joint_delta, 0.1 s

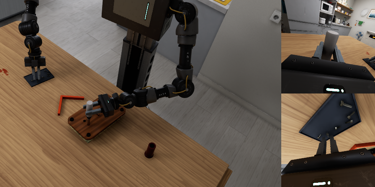R joints 32 66 -71 98 -28 -14 -118, 442 -401 31, 36 29 -89, -62 78 0, 14. L joints 24 24 -58 92 10 -3 33, 596 34 191, 75 -66 -3, -66 -75 0, 30. Torso joints 834. Base. Camera 1307 457 1250, -66 -17 -73, -42 89 17

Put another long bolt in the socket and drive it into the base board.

R501499500499499500500500 L499500499495498500502470 B500500500
